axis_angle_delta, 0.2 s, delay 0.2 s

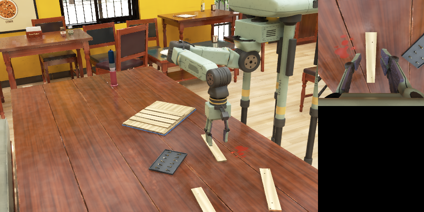R 600 340 67, 0 0 -100, 97 -23 0, 52. Base. Camera 1222 1294 690, -35 -85 -39, -92 40 -5

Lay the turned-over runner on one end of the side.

position: -0.1 -0.5 -0.5
base: 0.0 0.0 0.0
